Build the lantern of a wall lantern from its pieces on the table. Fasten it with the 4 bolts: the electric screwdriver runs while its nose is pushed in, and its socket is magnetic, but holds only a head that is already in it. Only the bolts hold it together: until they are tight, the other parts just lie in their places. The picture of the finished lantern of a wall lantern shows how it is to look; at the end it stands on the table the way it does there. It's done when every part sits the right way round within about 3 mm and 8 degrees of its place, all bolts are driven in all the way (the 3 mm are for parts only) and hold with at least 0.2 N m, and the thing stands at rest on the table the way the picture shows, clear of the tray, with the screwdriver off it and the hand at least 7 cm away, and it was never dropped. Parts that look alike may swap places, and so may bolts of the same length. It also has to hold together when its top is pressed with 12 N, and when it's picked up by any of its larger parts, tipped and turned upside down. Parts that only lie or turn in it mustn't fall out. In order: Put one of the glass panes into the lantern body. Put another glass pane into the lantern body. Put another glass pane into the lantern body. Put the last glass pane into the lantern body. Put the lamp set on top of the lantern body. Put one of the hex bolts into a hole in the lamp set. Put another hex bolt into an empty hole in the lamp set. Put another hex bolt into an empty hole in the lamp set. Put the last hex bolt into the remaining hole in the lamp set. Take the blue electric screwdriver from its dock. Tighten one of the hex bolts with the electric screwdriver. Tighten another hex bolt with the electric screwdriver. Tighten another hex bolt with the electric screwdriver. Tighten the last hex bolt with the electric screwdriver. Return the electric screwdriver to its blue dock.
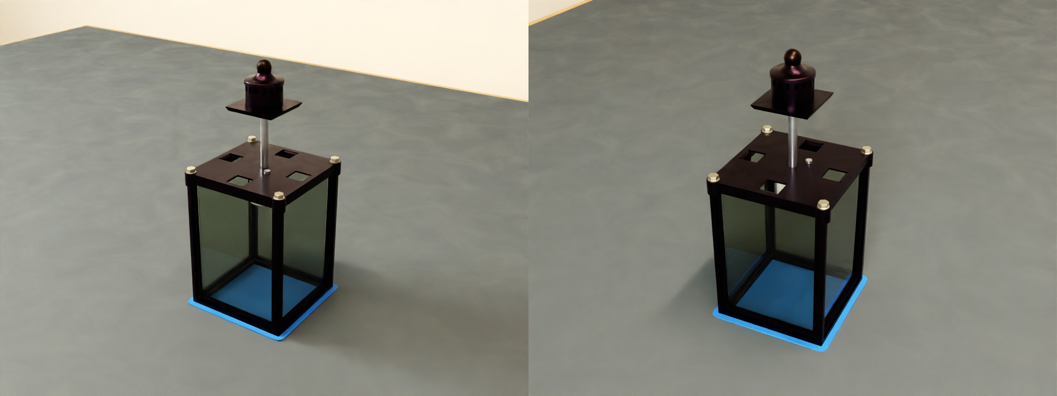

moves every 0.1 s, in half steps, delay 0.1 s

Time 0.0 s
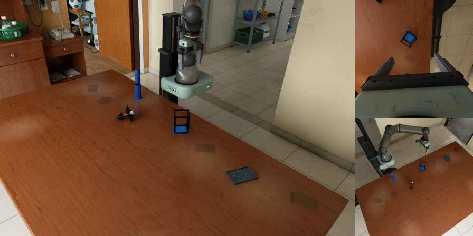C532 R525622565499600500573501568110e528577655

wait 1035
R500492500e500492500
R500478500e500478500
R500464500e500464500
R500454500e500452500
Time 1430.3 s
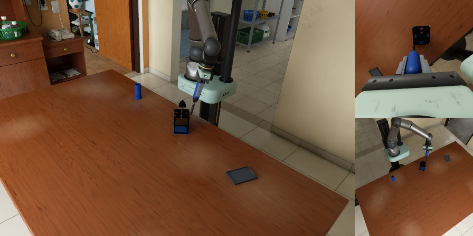C532 R536653554474596493496506600031e532553633

R518504504495500522500
R514506503497500516500
R508508502498500510500
hold
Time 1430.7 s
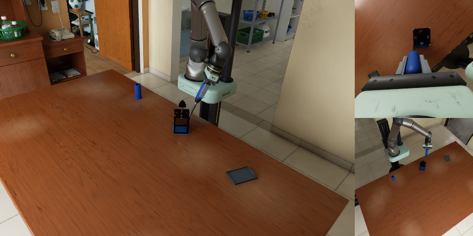C532 R539655555460591490495509600031e536553631

hold
hold
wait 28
R500498502
R499496504
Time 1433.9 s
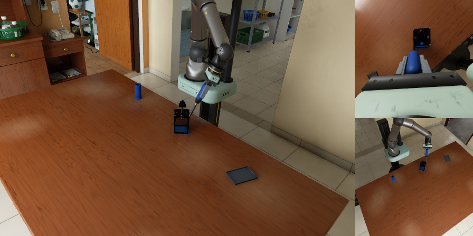C532 R539656555460591490495508600031e536553631

hold
hold
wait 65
R502498498
hold
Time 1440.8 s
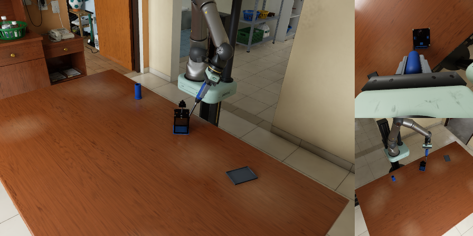C532 R539655555460591490495508600031e536553631

hold
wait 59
R500502500
R500510500e500510498
R500512500
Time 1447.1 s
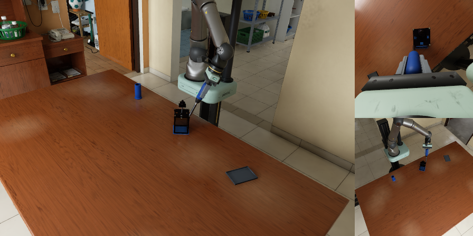C532 R539656555460591490495508600031e536554631

hold
hold
R500504500502500498500
hold
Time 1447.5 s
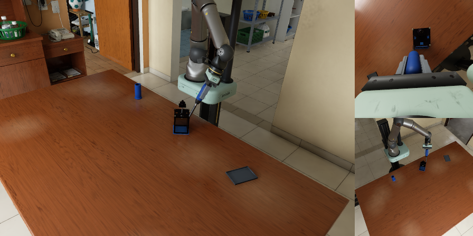C532 R539657555459591490495508600031e536555631

hold
hold
hold
hold
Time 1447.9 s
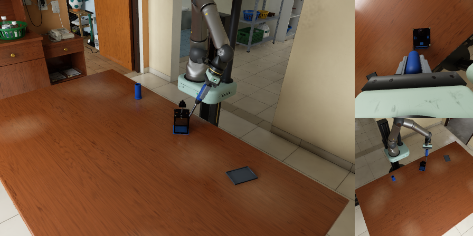C532 R539657555459591491495508600031e536555631

hold
hold
hold
hold
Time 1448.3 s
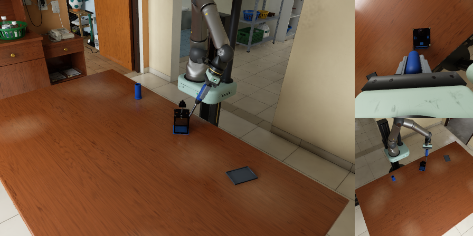C532 R539657555459591491495508600031e536555631

hold
hold
hold
hold
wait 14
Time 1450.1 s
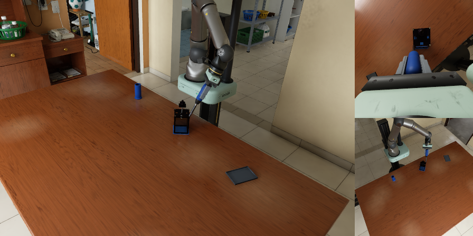C532 R539657555459591491495508600031e536555631

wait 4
R496500499501500494500
R486496497503500486500
R478492495505500477500
R473490494506500473500
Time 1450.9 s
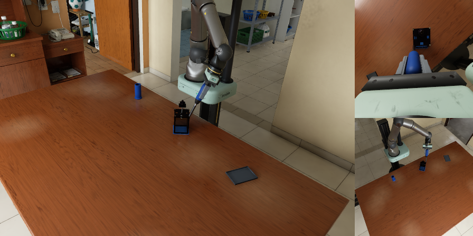C532 R537656555465593492496507600031e533554632

R471490494506500471500
R469492493507500469500
R469494493506500473500
R473496492505500477500
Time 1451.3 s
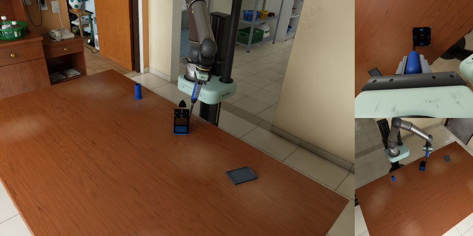C532 R530654553490599497497502600031e525555634

R481496494503500484500
R490498498502500492500
hold
hold
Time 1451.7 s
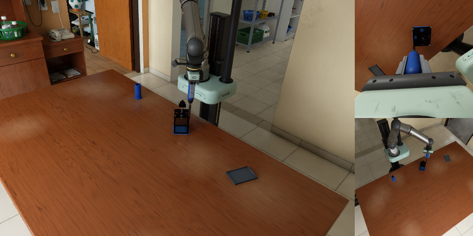C532 R527653552498600499497501600031e521556633

hold
hold
hold
hold
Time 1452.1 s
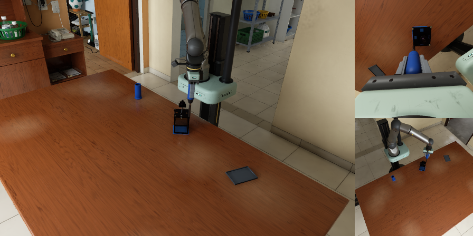C532 R527653552498600499497501600031e522556633

hold
hold
hold
hold
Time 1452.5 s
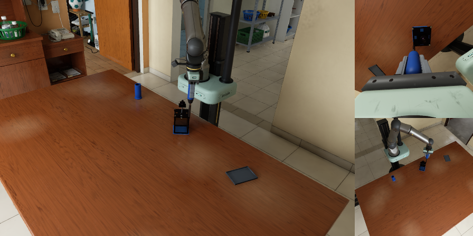C532 R527653552498600499497501600031e522556633

hold
hold
hold
hold
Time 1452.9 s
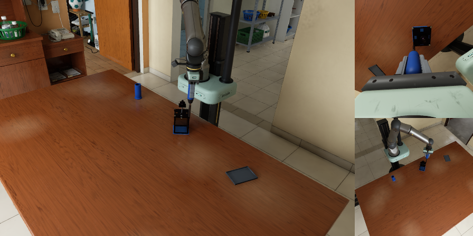C532 R527653552498600499497501600031e522556633

hold
hold
hold
hold
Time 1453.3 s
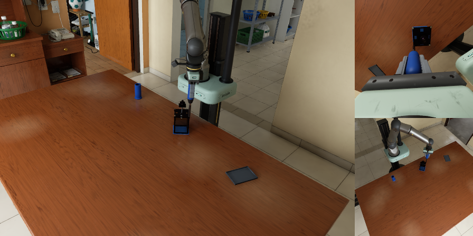C532 R527653552498600499497501600031e522556633

hold
hold
hold
hold
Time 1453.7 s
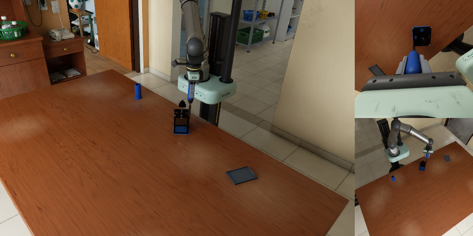C532 R527653552498600499497501600031e522556633

hold
hold
hold
hold
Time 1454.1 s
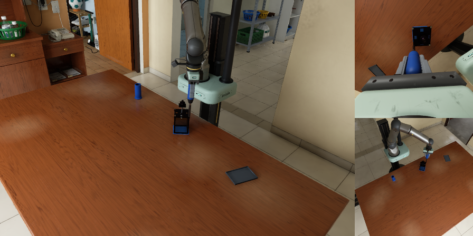C532 R527653552498600499497501600031e522556633

hold
hold
hold
hold
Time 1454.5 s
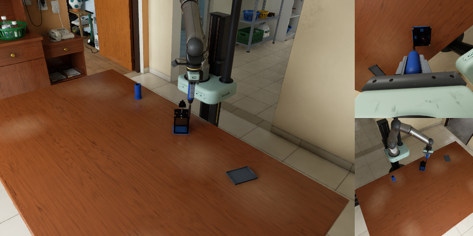C532 R527653552498600499497501600031e522556633

hold
hold
hold
hold
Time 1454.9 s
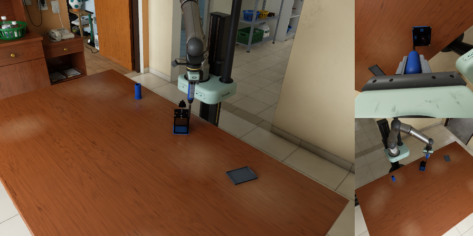C532 R527653552498600499497501600031e522556633

hold
hold
hold
hold
